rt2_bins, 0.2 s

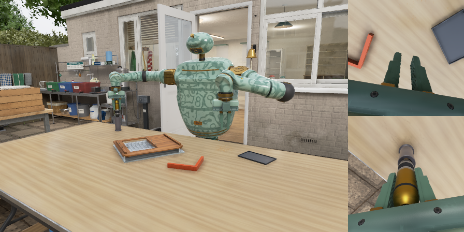R 309 -566 922, 0 0 -100, 87 -50 0, 30. L 438 300 922, 0 0 -100, -49 87 0, 18. Base. Camera 1456 730 1182, -80 -56 -19, -57 82 -2

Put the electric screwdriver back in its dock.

0 128 128 124 128 128 128 214 128 128 128 128 128 128 214 128 128 128
